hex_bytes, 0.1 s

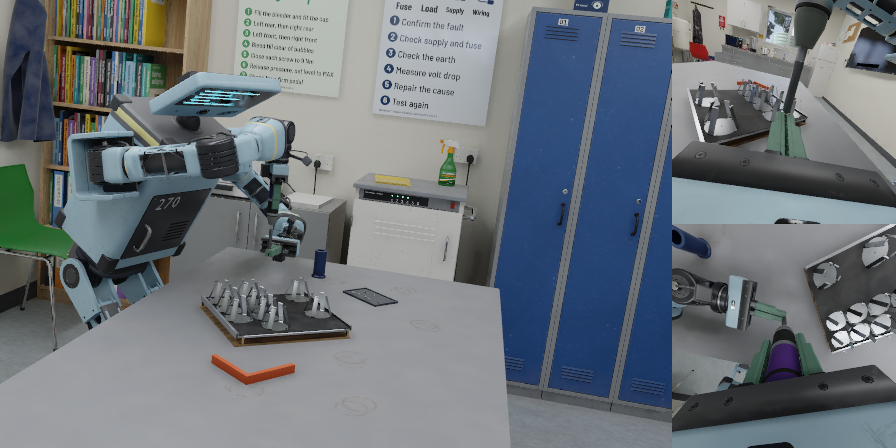R -140 378 2091, 1 100 1, 27 1 -96, 33. L -139 527 2100, -24 0 -97, -97 0 24, 2. Base. Camera 649, 2 20 98, 99 -11 0

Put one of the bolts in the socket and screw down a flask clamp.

7FE7FC80180C802651FFF800800800800800800FFF800800800
